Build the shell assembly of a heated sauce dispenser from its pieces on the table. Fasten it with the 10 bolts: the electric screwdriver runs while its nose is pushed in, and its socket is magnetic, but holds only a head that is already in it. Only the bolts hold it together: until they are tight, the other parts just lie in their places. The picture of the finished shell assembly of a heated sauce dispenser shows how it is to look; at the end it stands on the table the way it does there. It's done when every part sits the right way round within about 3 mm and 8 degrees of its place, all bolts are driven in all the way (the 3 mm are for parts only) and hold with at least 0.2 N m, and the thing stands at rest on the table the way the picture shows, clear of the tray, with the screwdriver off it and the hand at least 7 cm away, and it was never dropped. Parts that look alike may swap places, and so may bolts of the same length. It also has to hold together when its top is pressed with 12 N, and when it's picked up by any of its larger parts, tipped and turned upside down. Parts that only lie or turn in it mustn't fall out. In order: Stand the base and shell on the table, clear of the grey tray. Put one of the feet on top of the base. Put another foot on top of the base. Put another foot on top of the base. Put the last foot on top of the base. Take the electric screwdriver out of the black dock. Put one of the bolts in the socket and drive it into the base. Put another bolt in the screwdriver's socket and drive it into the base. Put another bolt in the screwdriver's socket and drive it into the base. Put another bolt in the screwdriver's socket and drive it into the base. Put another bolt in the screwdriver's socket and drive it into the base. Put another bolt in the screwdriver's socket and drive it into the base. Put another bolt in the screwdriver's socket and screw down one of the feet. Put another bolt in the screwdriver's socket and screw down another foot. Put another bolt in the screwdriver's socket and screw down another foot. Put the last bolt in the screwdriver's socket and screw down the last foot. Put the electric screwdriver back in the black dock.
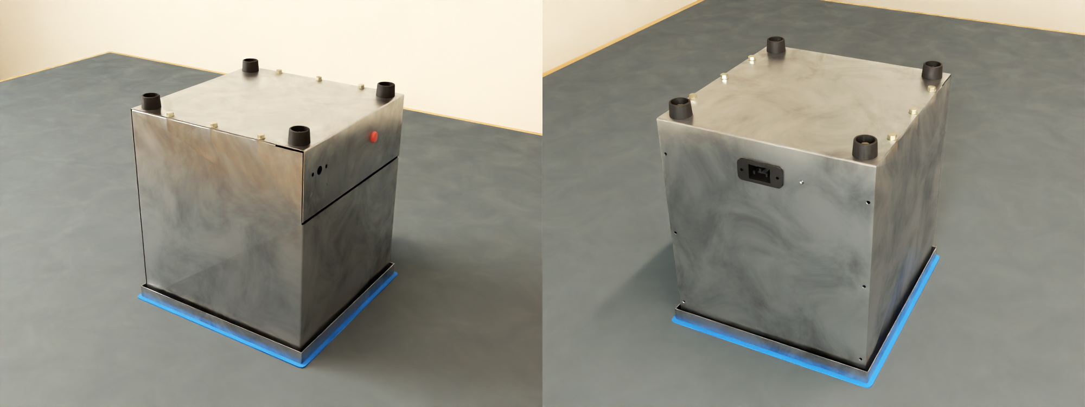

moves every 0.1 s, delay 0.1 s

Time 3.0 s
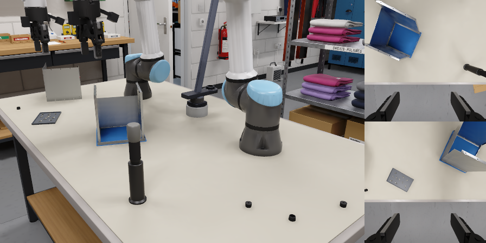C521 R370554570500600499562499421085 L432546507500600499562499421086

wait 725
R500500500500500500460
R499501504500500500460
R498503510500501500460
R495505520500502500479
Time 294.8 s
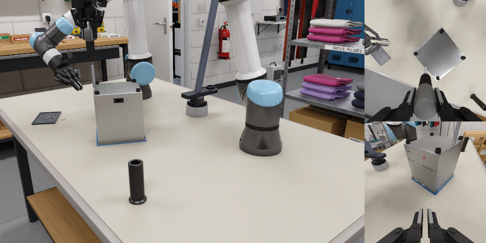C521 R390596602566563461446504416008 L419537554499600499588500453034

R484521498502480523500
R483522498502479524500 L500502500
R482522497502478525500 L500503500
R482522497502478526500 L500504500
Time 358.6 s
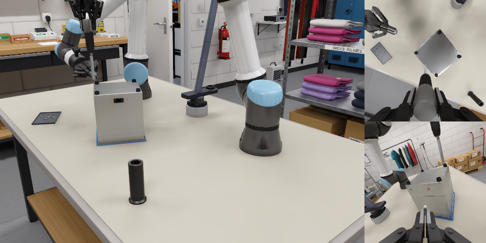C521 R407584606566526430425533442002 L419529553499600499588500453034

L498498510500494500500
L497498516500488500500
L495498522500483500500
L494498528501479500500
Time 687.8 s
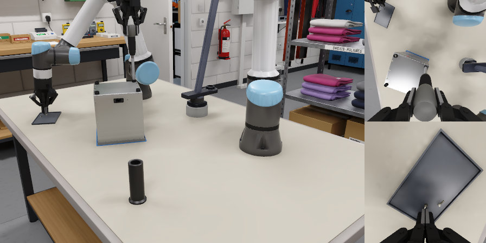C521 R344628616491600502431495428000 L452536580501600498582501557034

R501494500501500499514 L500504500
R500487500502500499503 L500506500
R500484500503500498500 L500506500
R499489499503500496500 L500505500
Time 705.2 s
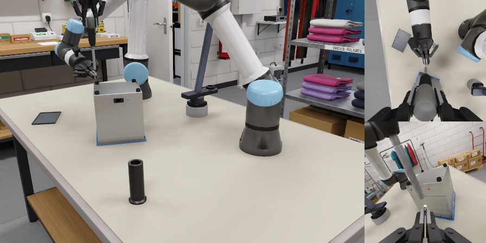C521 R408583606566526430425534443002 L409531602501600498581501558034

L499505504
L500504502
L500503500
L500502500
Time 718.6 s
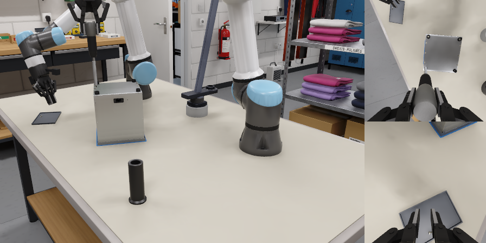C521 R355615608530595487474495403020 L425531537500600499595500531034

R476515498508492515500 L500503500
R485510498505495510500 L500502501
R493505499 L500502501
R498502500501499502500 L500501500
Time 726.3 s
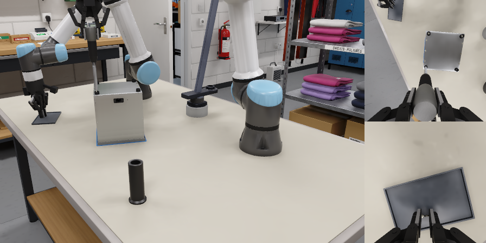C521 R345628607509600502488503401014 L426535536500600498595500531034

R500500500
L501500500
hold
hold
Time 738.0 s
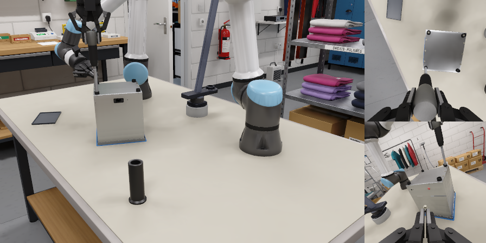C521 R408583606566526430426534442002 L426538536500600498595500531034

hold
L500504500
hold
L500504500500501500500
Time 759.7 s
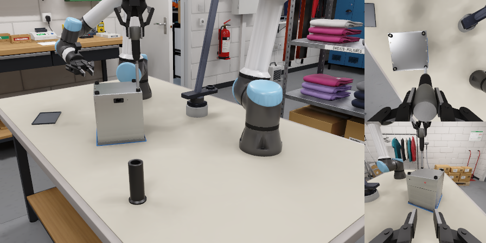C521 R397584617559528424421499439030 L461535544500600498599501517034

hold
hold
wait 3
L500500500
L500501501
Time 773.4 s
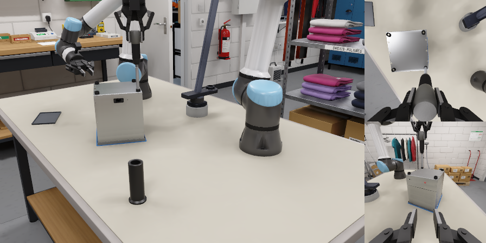C521 R397584617559528424421499439030 L461538544500600498599500517034

L501488492
L502485482499499500500
L503494467
L503504456500498499500
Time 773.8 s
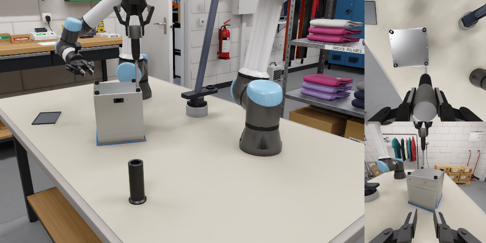C521 R397584617559528424421499439030 L461533539500600498598501518034

L504507451
L505506451500498500500
L505507451499498500500
L504508450499498500500
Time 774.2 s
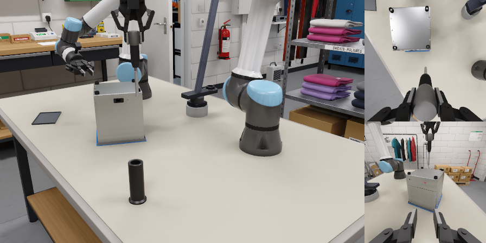C521 R397584617559528424421499439030 L463537518500600500598500521034

L504508450499498500500
L505508451499498500500
L505507451499498500500
L505507450499498499500
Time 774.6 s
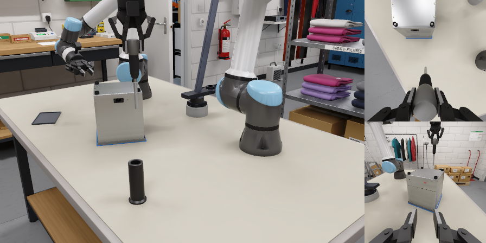C521 R397584617559528424421499439030 L465541496500600499597500523034

L505507451499498499500
L505508451500498500500
L505508452500498500500
L505509451499498500500
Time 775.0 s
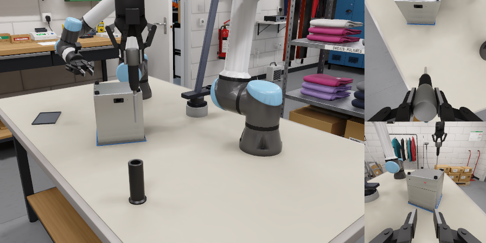C521 R397584617559528424421499439030 L468544475500600500596500526034

L504508451499498500500
L504508451499498500500
L504509453500498499500
L504513459500498499500
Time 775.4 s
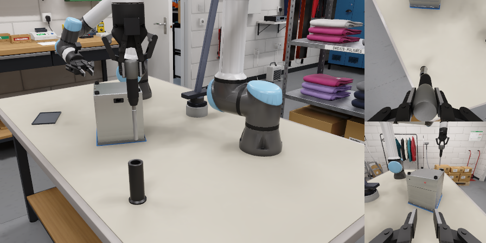C521 R397584617559528424421499439030 L470548453501600500596500529034

L503524473
L501532488
L499534497
L499532500
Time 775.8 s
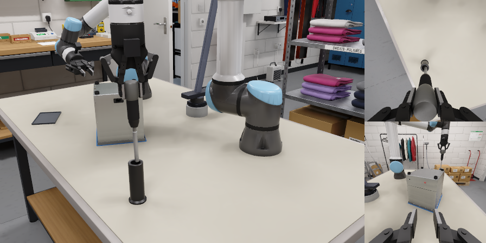C521 R397584617559528424421499439030 L471560443501600500595499530034

L499531501499500501500
L499531501
L500530501
L500527501
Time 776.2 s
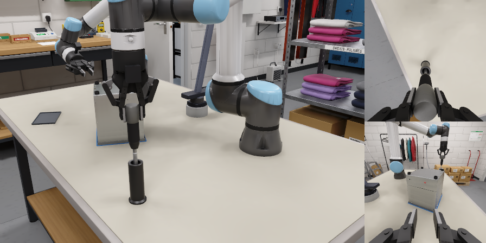C521 R397584617559528424421499439030 L470574443501600499595499531034

L500519501
L500513501
L500509500
L500507500
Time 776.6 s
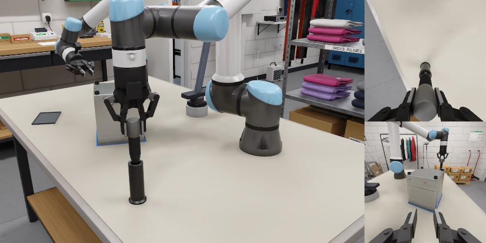C521 R397584617559528424421499439030 L470582443501600499595500530034

L500506500
L500504500
hold
L500500500500500500521
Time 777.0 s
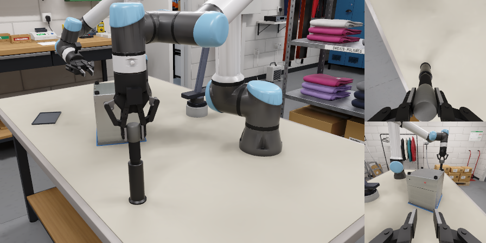C521 R397584617559528424421499439030 L470584443501600499595500530034

hold
hold
hold
hold
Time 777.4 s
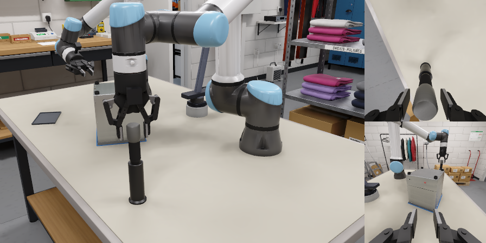C521 R397584617559528424421499439030 L470584443501600499595500530055

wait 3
L500499500
L500496500
L500491500
L500483500
L500477501
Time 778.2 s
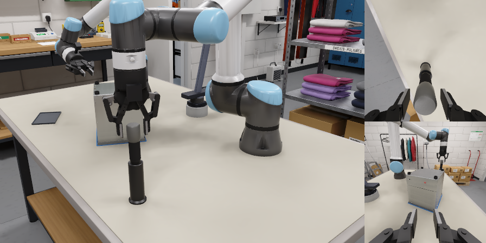C521 R397584617559528424421499439030 L470582443501600499595500530055

L500474500
L500476500
L500483500
L500491500
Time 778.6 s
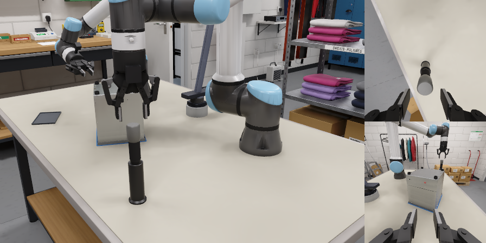C521 R397584617559528424421499439030 L470571443500600499595500530055

L500496500
hold
hold
hold
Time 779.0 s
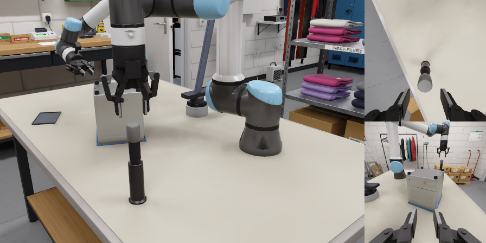C521 R397584617559528424421499439030 L470570443501600499595500530055

hold
hold
hold
hold
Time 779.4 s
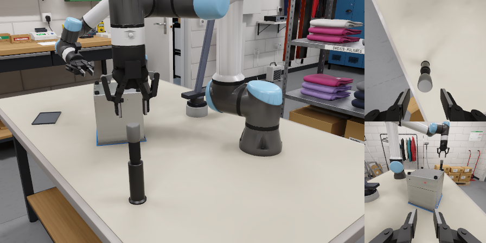C521 R397584617559528424421499439030 L470570443501600499595500530055

hold
hold
hold
hold
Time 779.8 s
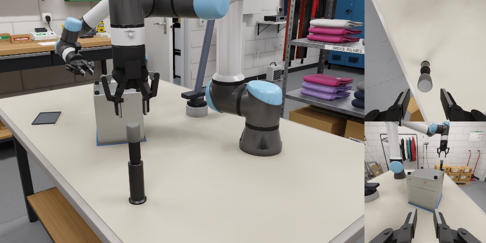C521 R397584617559528424421499439030 L470570443501600499595500530055

done
